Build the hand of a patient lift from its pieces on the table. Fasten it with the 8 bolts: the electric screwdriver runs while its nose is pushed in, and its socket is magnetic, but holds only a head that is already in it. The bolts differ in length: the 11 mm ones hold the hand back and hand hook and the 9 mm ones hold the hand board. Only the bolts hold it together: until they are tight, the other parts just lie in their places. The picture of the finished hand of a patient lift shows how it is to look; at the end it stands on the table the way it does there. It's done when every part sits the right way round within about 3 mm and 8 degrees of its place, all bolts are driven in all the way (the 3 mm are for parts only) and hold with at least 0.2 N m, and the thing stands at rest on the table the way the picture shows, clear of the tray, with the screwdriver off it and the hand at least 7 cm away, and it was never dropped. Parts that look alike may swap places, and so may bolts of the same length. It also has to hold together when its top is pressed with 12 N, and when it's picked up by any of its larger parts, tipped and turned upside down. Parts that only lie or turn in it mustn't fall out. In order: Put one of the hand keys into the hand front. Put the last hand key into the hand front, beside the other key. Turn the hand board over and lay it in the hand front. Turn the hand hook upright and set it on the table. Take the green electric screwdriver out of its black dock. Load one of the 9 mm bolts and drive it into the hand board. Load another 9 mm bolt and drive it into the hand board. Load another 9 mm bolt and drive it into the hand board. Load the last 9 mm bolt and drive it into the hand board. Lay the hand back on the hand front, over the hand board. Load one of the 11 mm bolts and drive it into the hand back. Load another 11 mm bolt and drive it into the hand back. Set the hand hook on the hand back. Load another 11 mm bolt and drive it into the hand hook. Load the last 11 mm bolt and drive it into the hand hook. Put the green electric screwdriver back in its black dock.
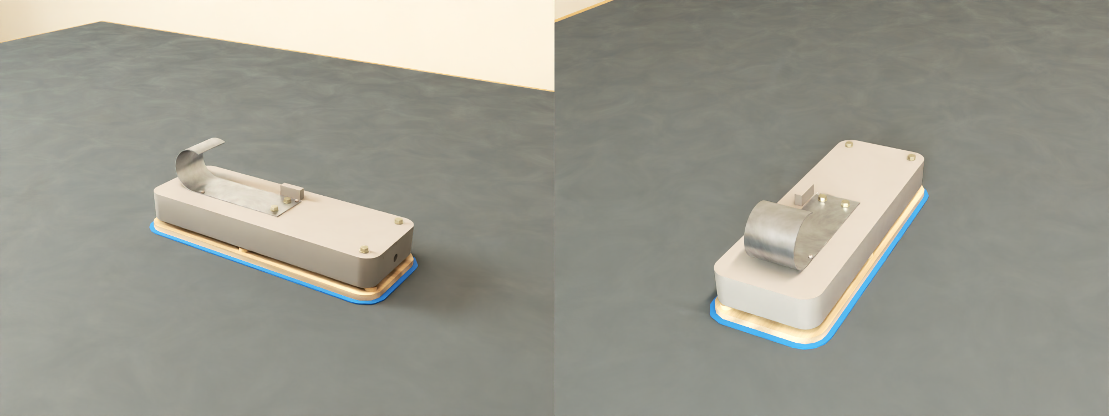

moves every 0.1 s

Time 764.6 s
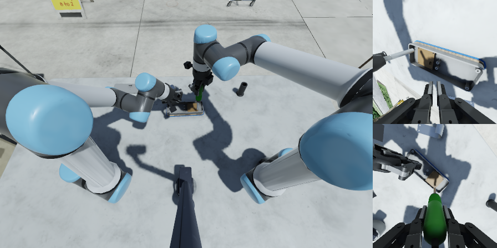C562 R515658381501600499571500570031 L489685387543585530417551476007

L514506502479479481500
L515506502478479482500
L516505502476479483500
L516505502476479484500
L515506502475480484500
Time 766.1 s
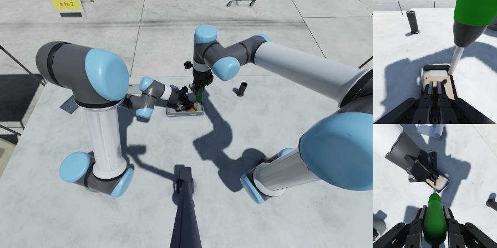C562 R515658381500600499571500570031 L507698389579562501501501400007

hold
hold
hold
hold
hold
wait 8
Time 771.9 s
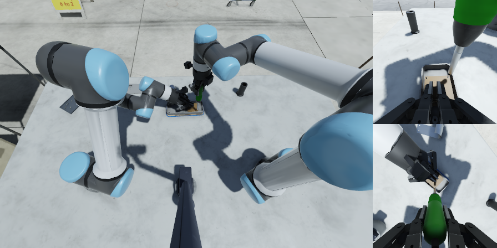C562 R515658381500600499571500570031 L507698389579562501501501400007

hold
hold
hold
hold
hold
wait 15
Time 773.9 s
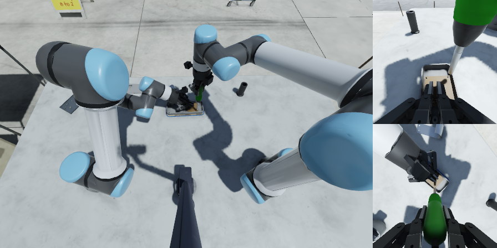C562 R515658381500600499571500570031 L507698389579562501501501400007

hold
hold
hold
hold
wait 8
R500501500
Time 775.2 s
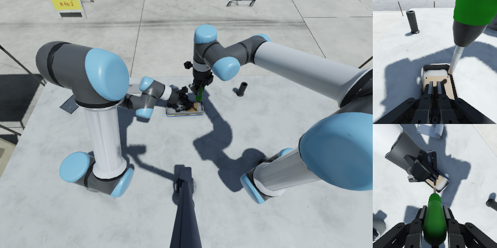C562 R515658381500600499571500570031 L507698389579562501501501400007

R501503500
R501505500
R500505500
R500505499
R500504499
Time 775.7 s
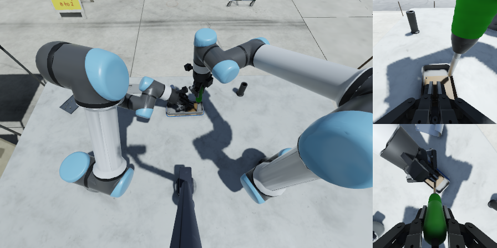C562 R516661381501600499571500570031 L507698389579562501501501400007

R501503500
R501502500
R501502500
R500502500
R500499500
hold
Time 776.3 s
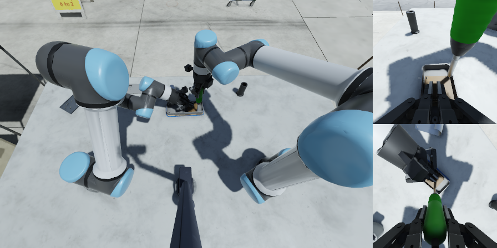C562 R516662381500600499571500570031 L507698389579562501501501400007

hold
hold
hold
hold
hold
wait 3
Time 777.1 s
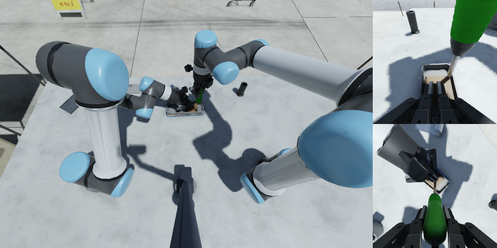C562 R516663381500600499571500570031 L507698389579562501501501400007

R500498501
hold
hold
R500501500
R500502500
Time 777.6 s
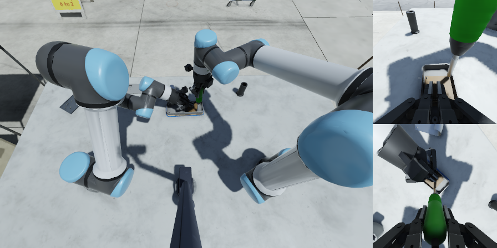C562 R516663381500600499571500570031 L507698389579562501501501400007

R500502500
R499501500
R499501500
R500502500
hold
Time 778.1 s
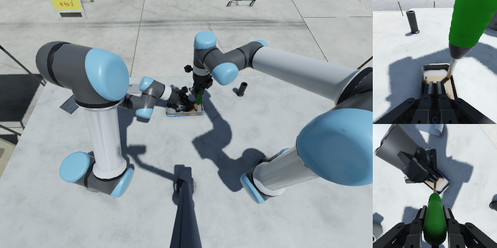C562 R516664381500600499571500570031 L507698389579562501501501400007

R500499500
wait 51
R501500500
hold
hold
hold
R500500501
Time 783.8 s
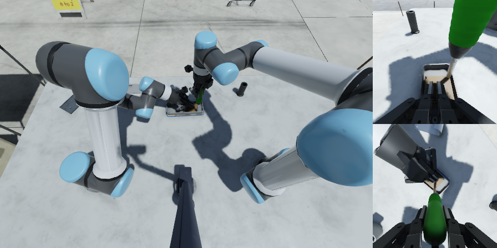C562 R516664381500600499571500570031 L507698389579562501501501400007

R499500501
hold
R499500499
hold
R500500498
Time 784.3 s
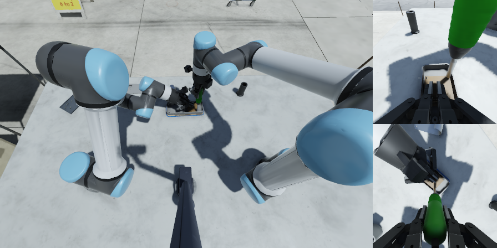C562 R516664381501600500571500570031 L507698389579562501501501400007

hold
R501500499
R501500500
hold
hold
R499500500
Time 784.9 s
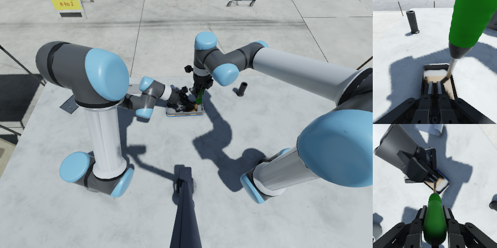C562 R516664381500600500571500570031 L507698389579562501501501400007

hold
hold
R500500500
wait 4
L500502500
L500504500
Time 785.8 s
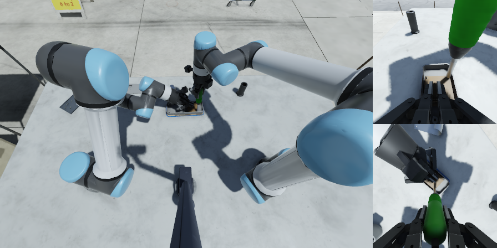C562 R516664381501600500571500570031 L507698389579562501501501400007

L500505500
L500503500
hold
L500501500
L500502500
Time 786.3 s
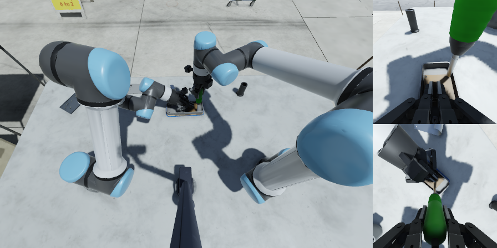C562 R516664381501600500571500570031 L507700389579562501501501400007

L500502500
L500502500
hold
hold
hold
hold
hold
hold
L500503500
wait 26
R500501500
hold
R500502500
L500504500
R500503500
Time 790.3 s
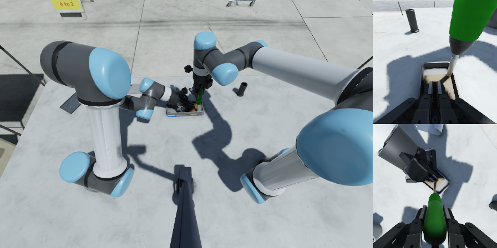C562 R516664381501600500571500570031 L507700389579561501501501400007

L500503500
hold
R500503500
hold
hold
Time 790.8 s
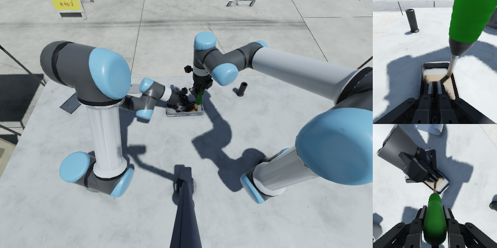C562 R516664381501600499571500570031 L507700389579561501501501400007

R500503500
hold
hold
hold
R500503500
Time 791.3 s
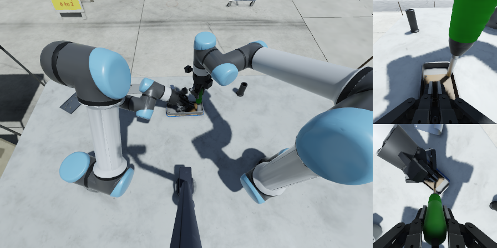C562 R516665381501600499571500570031 L507700389579561501501501400007

hold
hold
hold
R501503500
hold
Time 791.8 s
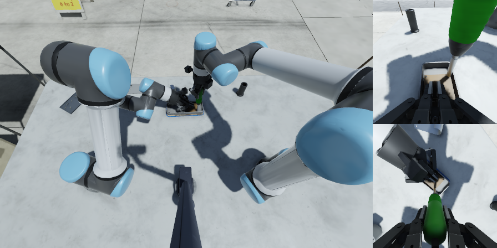C562 R516665381501600499571500570031 L507700389579561501501501400007

hold
R500502499
hold
hold
R500503499
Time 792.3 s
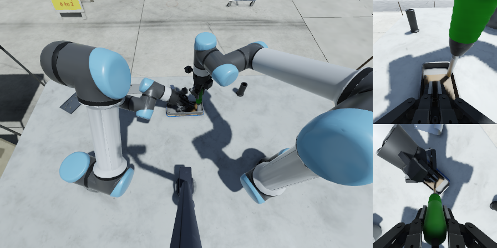C562 R516665381500600500571500570031 L507700389579561501501501400007

hold
hold
R501503500
hold
R500503500
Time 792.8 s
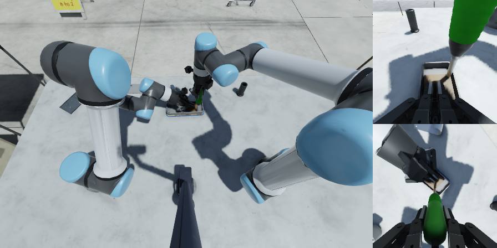C562 R516665381500600500571500570031 L507700389579561501501501400007

hold
R500503500
hold
R500504500
hold
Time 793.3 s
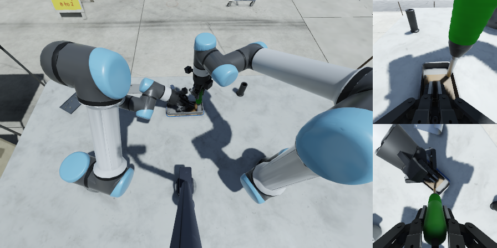C562 R516665381501600499571500570031 L507700389579561501501501400007

L500504500
hold
R500503500
R499503500
hold
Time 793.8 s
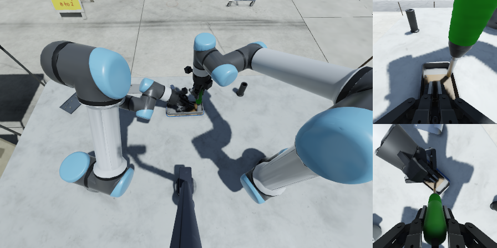C562 R516665381501600499571500570031 L507700389579561501501501400007

R500504499
hold
L500503500
R500504500
hold
R500504500
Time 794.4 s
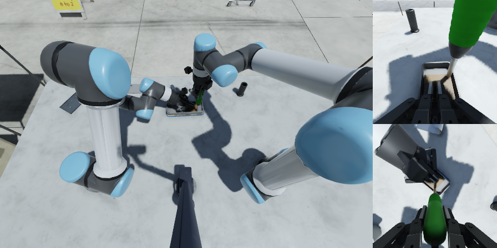C562 R516666381501600500571500570031 L507700389579561501501501400007

hold
R500505500
hold
R500499500
L500504500
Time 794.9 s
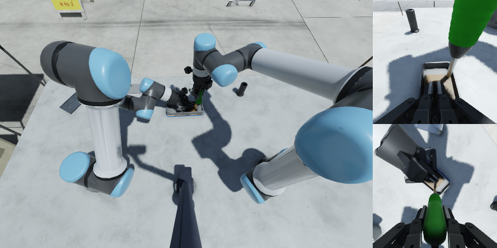C562 R516665381501600499571500570031 L507700389579561501501501400007

hold
hold
hold
hold
hold
hold
hold
hold
L500503500
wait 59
L500504499
R500501500
hold
R500500499
